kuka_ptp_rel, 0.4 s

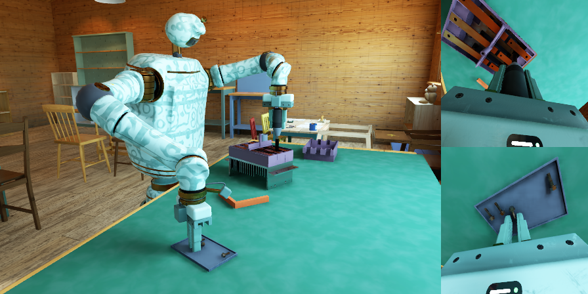R joints 93 76 -114 90 107 -69 -19, 428 -501 15, 0 0 -100, 81 -59 0, 12. L joints 117 24 -104 99 134 -96 13, 485 75 231, 1 -1 -100, 100 4 1, 37. Torso joints 278. Base. Camera 800 -1144 445, -41 88 -23, 91 41 -1

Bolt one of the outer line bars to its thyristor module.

R: PTP_REL {A1 -0.13, A2 0.17, A3 0.06, A4 0.13, A5 -0.29, A6 0.38, A7 -0.39}
R: GRIP(0.0)
L: PTP_REL {A1 -0.13, A2 -0.05, A3 -0.02, A4 -0.10, A5 -0.13, A6 0.06, A7 -0.06}
L: GRIP(26.9)
